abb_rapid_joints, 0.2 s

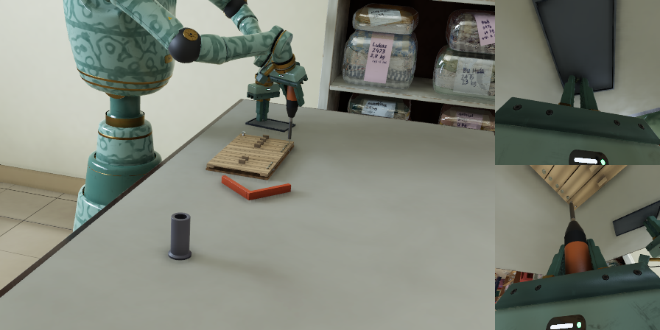R joints 57 10 -62 71 76 -79 11, 553 22 156, 23 41 -88, -87 49 0, 37. L joints 53 47 -88 93 79 -75 -143, 396 267 16, 0 0 -100, -60 -80 0, 11. Torso joints 399. Base. Camera 902 -1881 643, -23 91 -34, 96 27 6
T_ROB_R: MoveAbsJ [56.9,10.1,-62.1,71.2,76.3,-78.8,11.3], vmax, fine, tool0;
T_ROB_R: g_MoveTo 37.0;
T_ROB_L: MoveAbsJ [53.0,47.4,-88.5,92.7,79.4,-75.0,-143.3], vmax, fine, tool0;
T_ROB_L: g_MoveTo 11.5;
Set_torso [398.9];
Set_base [0.0,0.0,0.0];

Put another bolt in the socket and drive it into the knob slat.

T_ROB_R: MoveAbsJ [56.9,10.1,-62.1,71.4,76.3,-78.9,11.4], vmax, fine, tool0;
T_ROB_R: g_MoveTo 0.2;
T_ROB_L: MoveAbsJ [52.6,48.1,-88.6,93.4,78.8,-74.5,-143.3], vmax, fine, tool0;
